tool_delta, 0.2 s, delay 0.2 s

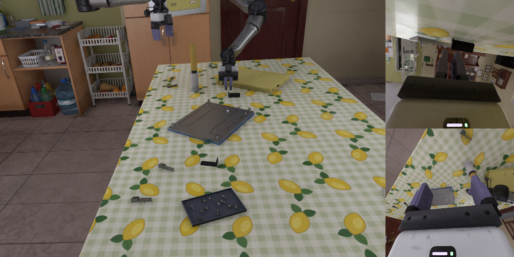R -154 285 1477, 0 100 0, 55 0 84, 82. L 141 526 1410, -8 55 -83, 100 1 -9, 12. Base. Camera 571, -3 47 88, 100 6 0

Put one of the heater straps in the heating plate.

R498512564500500436462 L500524455499514482500 B500500500
